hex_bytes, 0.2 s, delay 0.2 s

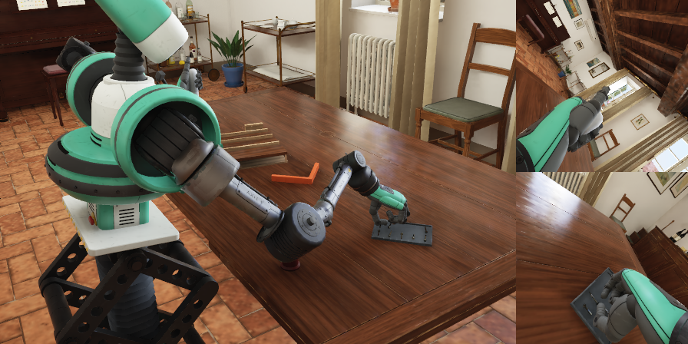R 318 694 1148, 6 100 0, 100 -6 -1, 2, tips 18 35 107, 18 59 107, 7 43 74, -10 40 66, -21 39 60. L -202 413 1794, 90 -26 34, 37 9 -92, 0, tips 68 -94 79, 21 -36 79, 5 -30 68, -11 -28 65, -27 -34 70. Base. Camera 706, -2 41 91, 100 4 0

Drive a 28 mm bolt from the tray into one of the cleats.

800800800800800800FBF800800800800800800800800800800800800800800800804801802800800800FFF800800800800800800800800800800800800800800800800800800
